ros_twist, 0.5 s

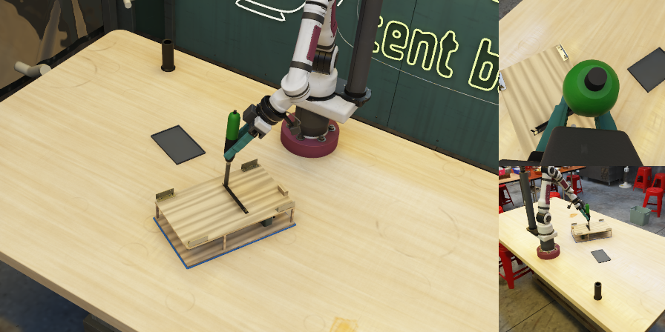R 365 -53 188, 31 -51 -80, -88 -47 -4, 30. Camera 1498 624 1301, -66 -36 -66, -52 85 5

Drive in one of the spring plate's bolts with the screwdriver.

twist: {linear: {x: 0.000, y: 0.000, z: -0.005}, angular: {x: 0.00, y: 0.00, z: 0.00}}
gripper: {position: 0.000}
